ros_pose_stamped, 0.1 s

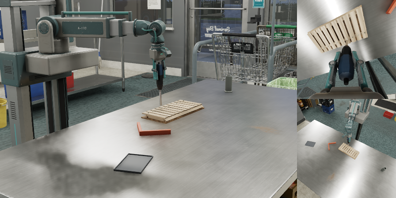R 562 195 190, 1 6 -100, -39 -92 -6, 30. Base. Camera 1687 -1411 578, -58 78 -25, 81 59 -1
pose: {position: {x: 0.5621, y: 0.1950, z: 0.1903}, orientation: {x: -0.979, y: 0.201, z: 0.000, w: 0.030}}
gripper: {position: 0.0301}
base: {forward: 0.0000, left: 0.0000, turn_left: 0.000}

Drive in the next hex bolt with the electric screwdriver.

pose: {position: {x: 0.5627, y: 0.1986, z: 0.1903}, orientation: {x: -0.980, y: 0.201, z: 0.000, w: 0.009}}
gripper: {position: 0.0204}
